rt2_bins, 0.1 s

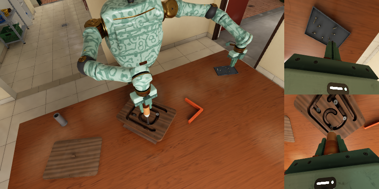R 585 -150 233, 0 0 -100, -11 99 0, 34. L 386 601 62, 0 -2 -100, 0 100 -2, 2. Base. Camera 1014 -264 840, -64 16 -75, 36 92 -11

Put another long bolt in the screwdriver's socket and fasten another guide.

0 128 128 128 128 128 128 198 129 109 132 123 130 144 245 128 128 128
